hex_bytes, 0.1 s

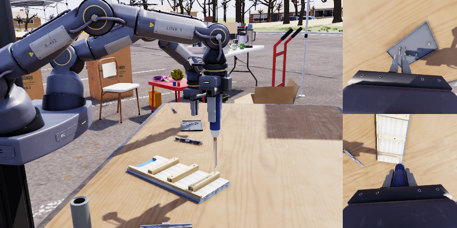R 115 265 912, -1 100 -1, 51 1 86, 30. L 94 416 1499, -1 100 0, -69 0 -72, 8. Base. Camera 1231, -1 27 96, 100 4 0

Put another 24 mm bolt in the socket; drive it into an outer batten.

7FE7F9811800800800FFF800800800800800800EB4800800800
